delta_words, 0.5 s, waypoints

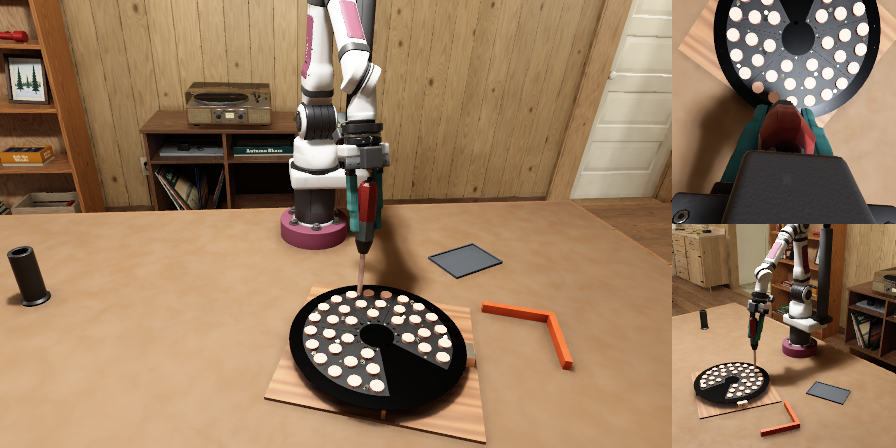R 68 337 667, 9 96 -25, -93 -1 -36, 32. Camera 520, 2 46 89, 100 -4 0

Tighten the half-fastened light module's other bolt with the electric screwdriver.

R right 5 up 15 near 19 cw 1 close 12
